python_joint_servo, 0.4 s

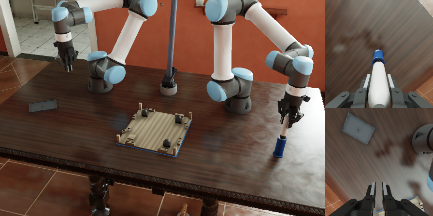R joints -35 -36 125 89 90 -95, 338 -450 276, 0 0 -100, -87 50 0, 11. L joints -50 -8 120 112 88 -98, 429 634 198, 1 -2 -100, 75 66 0, 29. Camera 1724 401 1075, -80 -20 -56, -25 97 1
right.servo_j([-0.607, -0.622, 2.173, 1.551, 1.568, -1.653])
right.gripper.move(0.011)
left.servo_j([-0.864, -0.140, 2.092, 1.952, 1.543, -1.716])
left.gripper.move(0.029)

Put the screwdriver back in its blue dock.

left.servo_j([-0.866, -0.133, 2.115, 1.984, 1.544, -1.717])
left.gripper.move(0.020)
